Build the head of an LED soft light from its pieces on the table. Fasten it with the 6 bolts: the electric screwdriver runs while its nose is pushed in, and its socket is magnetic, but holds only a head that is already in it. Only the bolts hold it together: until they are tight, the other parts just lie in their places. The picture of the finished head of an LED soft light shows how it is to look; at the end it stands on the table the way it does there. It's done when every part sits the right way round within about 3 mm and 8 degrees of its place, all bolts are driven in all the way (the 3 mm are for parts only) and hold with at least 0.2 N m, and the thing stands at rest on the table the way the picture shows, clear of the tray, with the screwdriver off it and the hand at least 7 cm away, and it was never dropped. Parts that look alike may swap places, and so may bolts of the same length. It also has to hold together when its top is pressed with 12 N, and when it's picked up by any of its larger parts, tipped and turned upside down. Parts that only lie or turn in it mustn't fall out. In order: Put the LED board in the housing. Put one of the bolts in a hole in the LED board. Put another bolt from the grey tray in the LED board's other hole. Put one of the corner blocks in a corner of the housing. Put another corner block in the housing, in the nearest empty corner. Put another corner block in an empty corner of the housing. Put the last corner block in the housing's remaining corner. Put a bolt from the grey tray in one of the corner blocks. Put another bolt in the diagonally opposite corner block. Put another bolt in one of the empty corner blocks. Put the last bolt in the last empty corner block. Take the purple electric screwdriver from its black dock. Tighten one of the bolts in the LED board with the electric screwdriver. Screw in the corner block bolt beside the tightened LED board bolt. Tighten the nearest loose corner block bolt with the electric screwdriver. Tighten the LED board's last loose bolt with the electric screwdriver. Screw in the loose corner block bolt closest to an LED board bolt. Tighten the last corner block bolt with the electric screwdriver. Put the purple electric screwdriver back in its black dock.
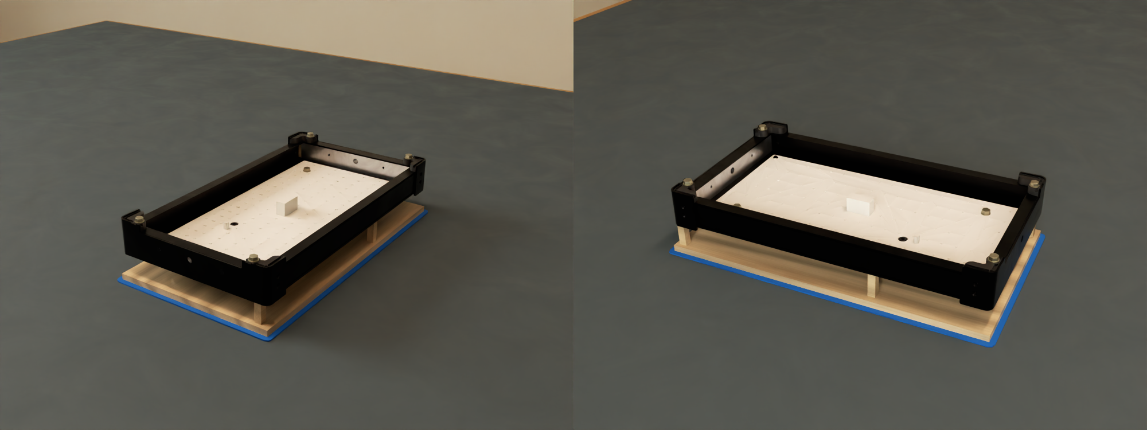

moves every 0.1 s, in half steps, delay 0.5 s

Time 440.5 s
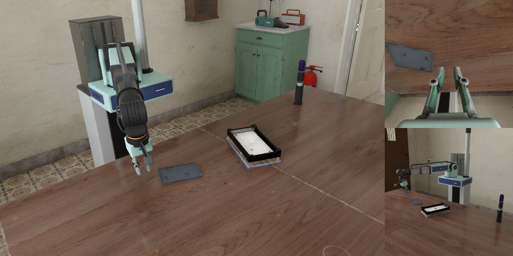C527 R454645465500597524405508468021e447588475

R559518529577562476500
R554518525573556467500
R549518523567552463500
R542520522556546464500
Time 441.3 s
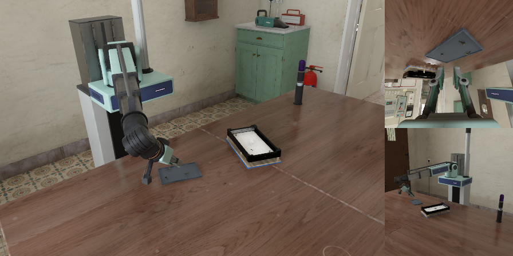C527 R478649477545563564418502557021e446609465

hold
R500506500500500500500
hold
hold
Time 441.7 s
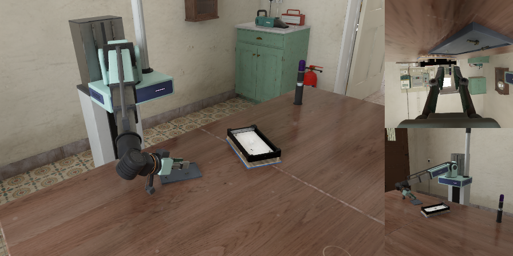C527 R482654480564541565429500570021e441623466

hold
hold
hold
hold
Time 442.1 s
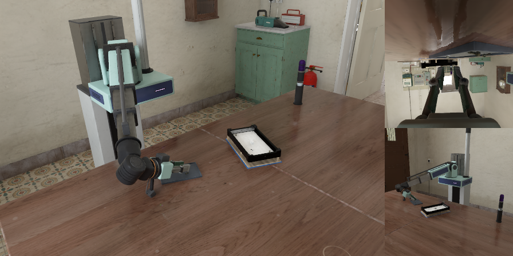C527 R482656480565541565429500571021e441625466

hold
R500500500500500500497
R500504500500502500507
R501510502500502500504
R502514499
R502514499500502500504
R504512498
R502512499500502500490
R503512501500502500500
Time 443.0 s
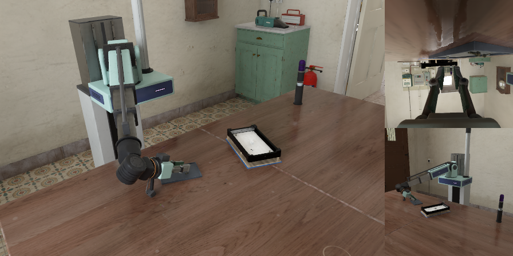C527 R482656480565541564429500571019e440626467

R502512504
R503512505
R502512504500500500505
R502510504
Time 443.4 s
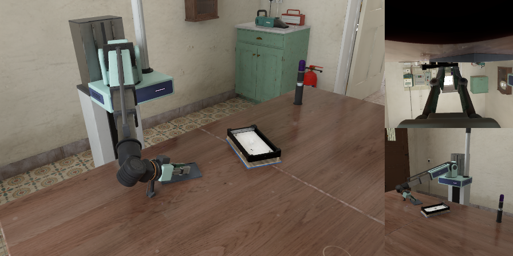C527 R483658480566541564430500572018e441628467

R501508502
R501506502
hold
R500500500
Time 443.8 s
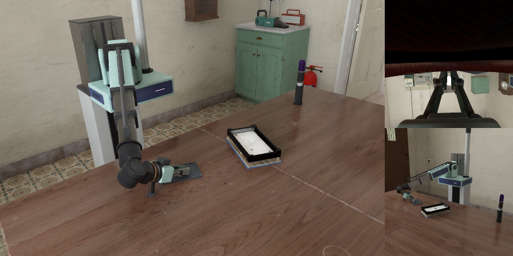C527 R483661481566541563431500572006e441630468

hold
hold
hold
hold
